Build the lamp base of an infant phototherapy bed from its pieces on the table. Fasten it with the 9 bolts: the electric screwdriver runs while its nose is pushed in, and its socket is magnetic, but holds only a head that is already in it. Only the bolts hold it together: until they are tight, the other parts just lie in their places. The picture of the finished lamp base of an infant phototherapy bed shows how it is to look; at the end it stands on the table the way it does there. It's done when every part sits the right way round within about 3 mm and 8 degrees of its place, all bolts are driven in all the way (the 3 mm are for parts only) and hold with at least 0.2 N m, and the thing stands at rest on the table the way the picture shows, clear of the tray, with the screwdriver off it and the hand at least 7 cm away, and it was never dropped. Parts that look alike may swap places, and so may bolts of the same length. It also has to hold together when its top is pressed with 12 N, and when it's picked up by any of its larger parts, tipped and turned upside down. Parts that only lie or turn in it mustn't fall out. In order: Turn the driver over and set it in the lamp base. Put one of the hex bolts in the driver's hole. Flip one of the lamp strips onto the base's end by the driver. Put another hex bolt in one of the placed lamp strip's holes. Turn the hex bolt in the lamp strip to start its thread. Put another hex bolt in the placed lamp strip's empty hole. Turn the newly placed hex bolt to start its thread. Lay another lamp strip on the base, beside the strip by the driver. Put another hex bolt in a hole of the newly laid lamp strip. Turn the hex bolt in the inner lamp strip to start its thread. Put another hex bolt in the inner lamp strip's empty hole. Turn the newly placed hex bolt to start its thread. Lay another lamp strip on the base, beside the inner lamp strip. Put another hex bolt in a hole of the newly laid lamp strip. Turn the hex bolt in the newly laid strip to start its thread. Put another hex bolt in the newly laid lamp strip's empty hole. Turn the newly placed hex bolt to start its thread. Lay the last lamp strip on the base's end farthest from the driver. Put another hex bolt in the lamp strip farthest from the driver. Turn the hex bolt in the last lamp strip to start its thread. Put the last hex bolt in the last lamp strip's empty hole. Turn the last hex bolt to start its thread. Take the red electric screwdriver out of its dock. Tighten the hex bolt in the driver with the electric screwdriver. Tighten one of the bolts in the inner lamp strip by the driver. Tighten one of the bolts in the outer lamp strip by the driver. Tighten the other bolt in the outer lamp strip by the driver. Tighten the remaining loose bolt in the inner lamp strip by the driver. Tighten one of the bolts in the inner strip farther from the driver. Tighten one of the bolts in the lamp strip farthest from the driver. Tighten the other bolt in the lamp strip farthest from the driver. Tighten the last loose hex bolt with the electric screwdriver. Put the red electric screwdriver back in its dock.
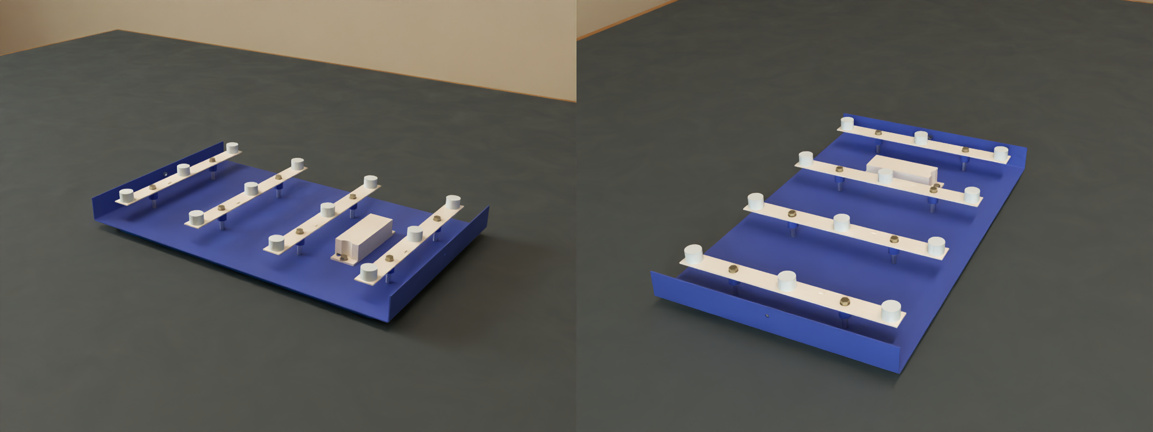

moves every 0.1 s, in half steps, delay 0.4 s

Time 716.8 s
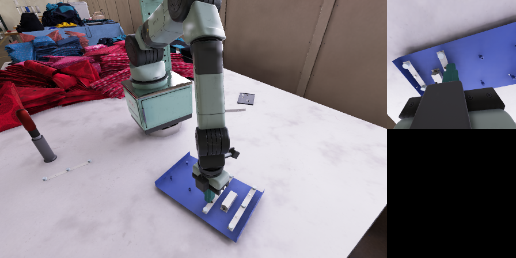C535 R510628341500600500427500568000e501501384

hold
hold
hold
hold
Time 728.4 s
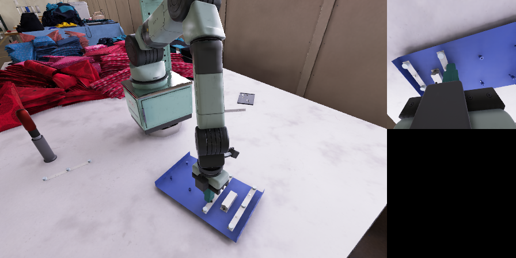C535 R510628341500600500427500568000e501501384

hold
hold
hold
hold
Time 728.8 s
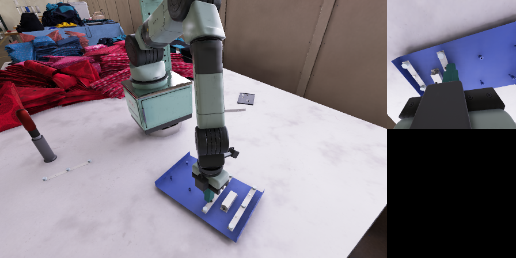C535 R510628341500600500427500568000e501501384

hold
hold
hold
hold
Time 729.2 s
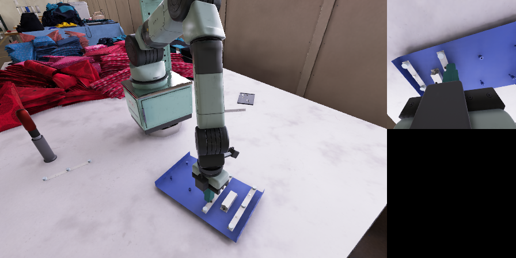C535 R510628341500600500427500568000e501501384

hold
hold
hold
hold
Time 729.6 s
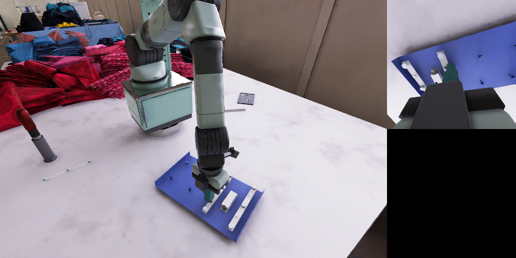C535 R510628341500600500427500568000e501501384

hold
hold
hold
hold
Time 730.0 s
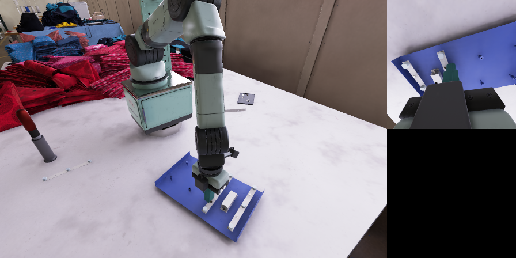C535 R510628341500600500427500568000e501501384

hold
hold
hold
hold
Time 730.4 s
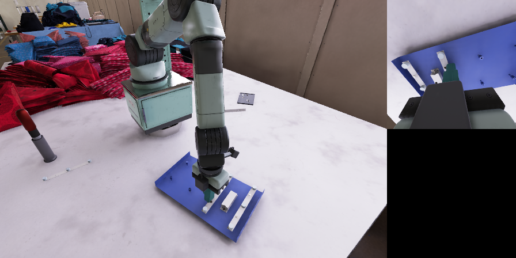C535 R510628341500600500427500568000e501501384

hold
hold
hold
hold
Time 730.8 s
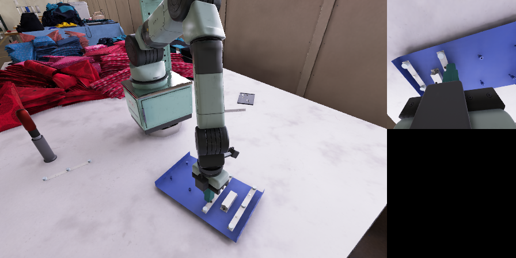C535 R510628341500600500427500568000e501501384

hold
hold
hold
hold
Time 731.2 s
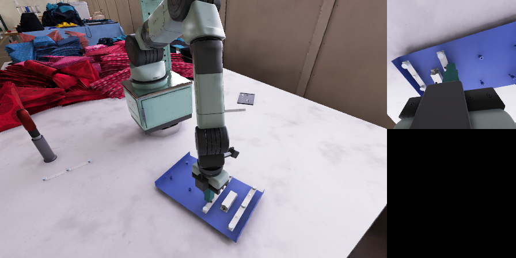C535 R510628341500600500427500568000e501501384

hold
hold
hold
hold
hold
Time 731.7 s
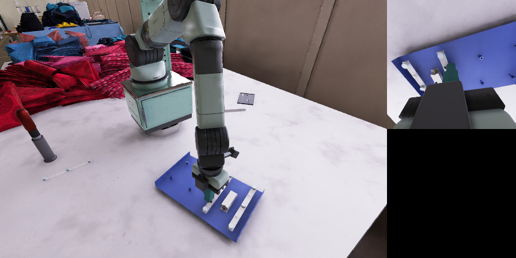C535 R510628341500600500427500568000e501501384

hold
hold
hold
hold
hold
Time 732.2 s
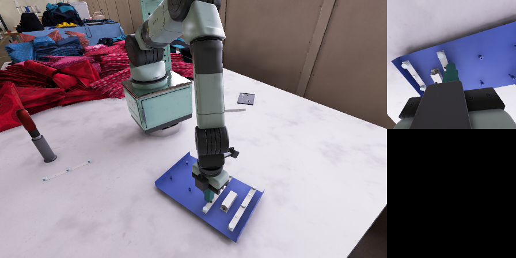C535 R510628341500600500427500568000e501501384

hold
hold
hold
hold
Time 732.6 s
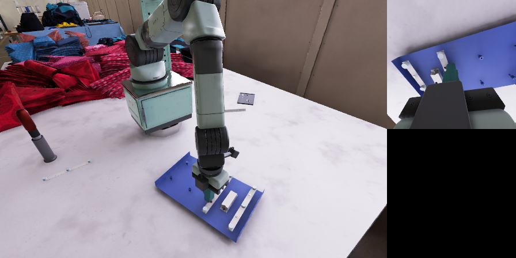C535 R510628341500600500427500568000e501501384

hold
hold
hold
hold
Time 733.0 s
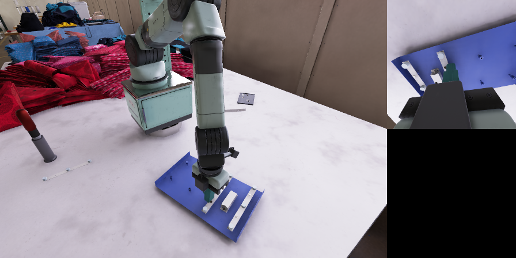C535 R510628341500600500427500568000e501501384

hold
hold
hold
hold
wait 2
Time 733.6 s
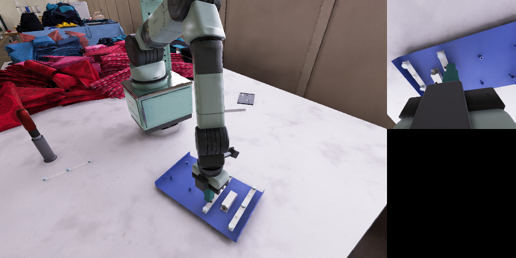C535 R510628341500600500427500568000e501501384

hold
hold
hold
hold
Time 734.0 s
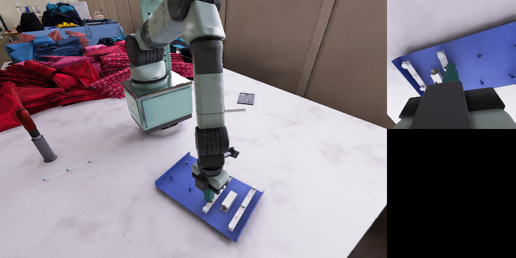C535 R510628341500600500427500568000e501501384

hold
hold
hold
hold
hold
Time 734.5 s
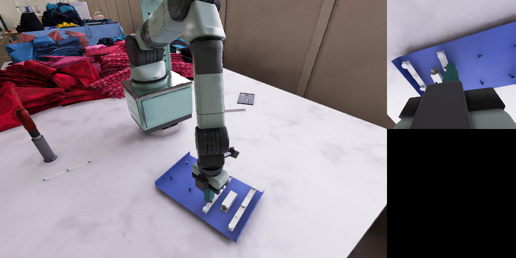C535 R510628341500600500427500568000e501501384

hold
hold
hold
hold
hold
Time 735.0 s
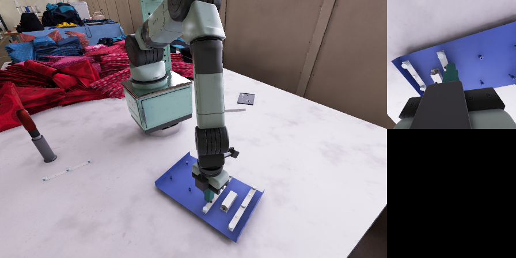C535 R510628341500600500427500568000e501501384

hold
hold
hold
hold
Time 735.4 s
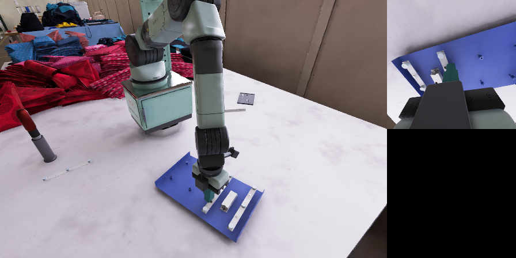C535 R510628341500600500427500568000e501501384

hold
hold
hold
hold
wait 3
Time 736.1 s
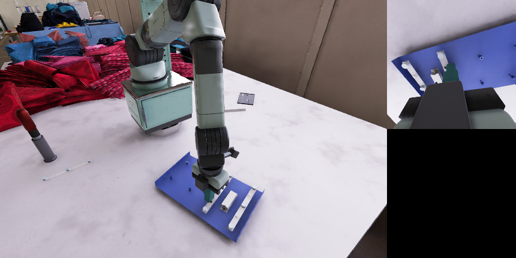C535 R510628341500600500427500568000e501501384

hold
hold
hold
hold
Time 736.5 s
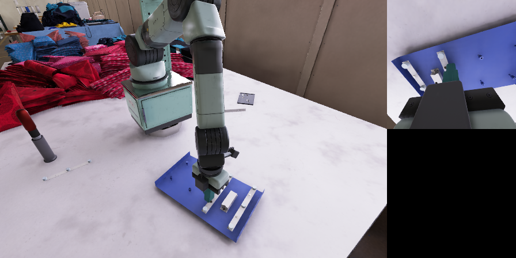C535 R510628341500600500427500568000e501501384

hold
hold
hold
hold
hold
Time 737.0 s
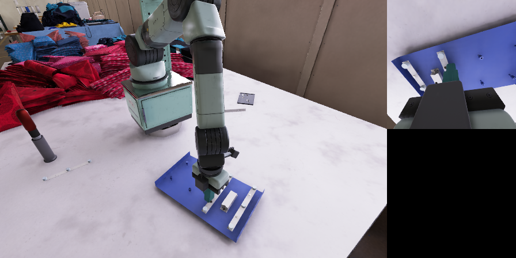C535 R510628341500600500427500568000e501501384

hold
hold
hold
hold
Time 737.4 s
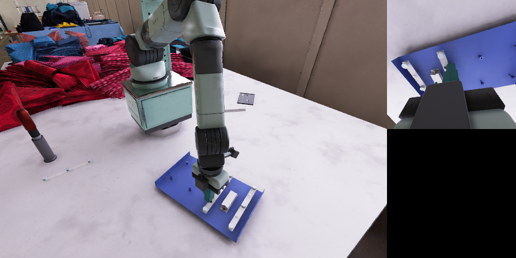C535 R510628341500600500427500568000e501501384

hold
hold
hold
hold
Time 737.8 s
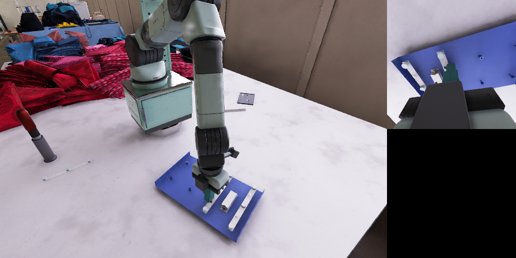C535 R510628341500600500427500568000e501501384

hold
hold
hold
hold
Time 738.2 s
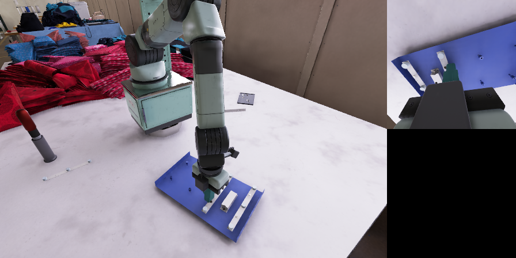C535 R510628341500600500427500568000e501501384

hold
hold
hold
hold
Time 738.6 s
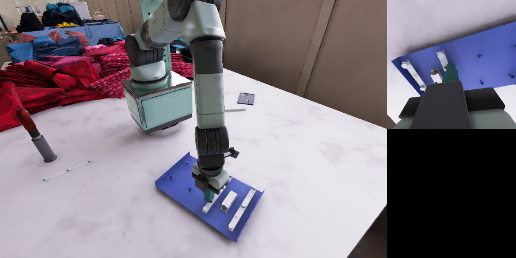C535 R510628341500600500427500568000e501501384

hold
hold
hold
hold
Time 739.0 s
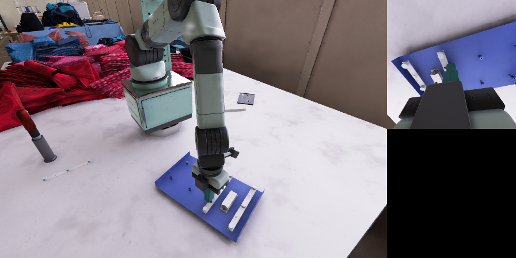C535 R510628341500600500427500568000e501501384

hold
hold
hold
hold
hold
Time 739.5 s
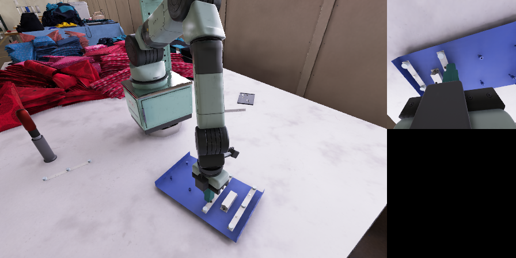C535 R510628341500600500427500568000e501501384

hold
hold
hold
hold
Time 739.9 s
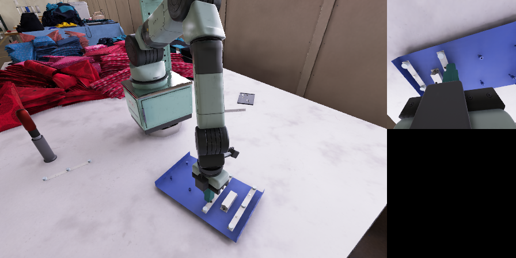C535 R510628341500600500427500568000e501501384

hold
hold
hold
hold
hold
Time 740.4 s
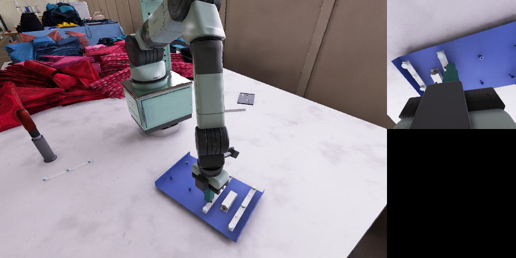C535 R510628341500600500427500568000e501501384

hold
hold
hold
hold
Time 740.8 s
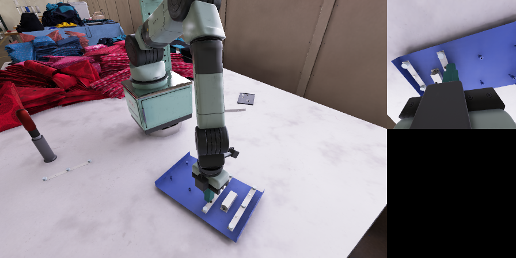C535 R510628341500600500427500568000e501501384

hold
hold
hold
hold
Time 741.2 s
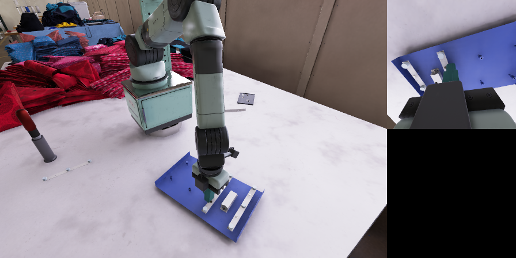C535 R510628341500600500427500568000e501501384

hold
hold
hold
hold
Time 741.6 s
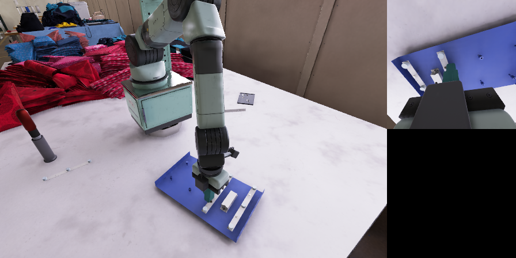C535 R510628341500600500427500568000e501501384

hold
R500502500
R500502498
hold
